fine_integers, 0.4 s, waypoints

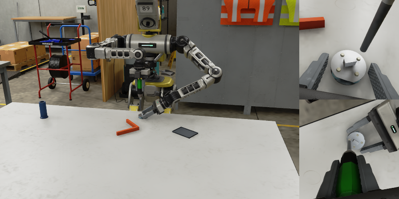R 373 14 174, 0 0 -100, 10 100 0, 27. L 384 39 19, 22 -83 -51, -97 -26 -1, 66. Base. Camera 2005 431 697, -92 -20 -33, -21 98 -1
37331,1388,17367,1503,31346,-10,2697,38377,3898,1937,18217,-14069,10495,6590,0,0,0

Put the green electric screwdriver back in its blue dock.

40262,-12551,20583,4114,31092,-47,21,35690,13926,8578,19525,-15123,9090,6590,6,2,3
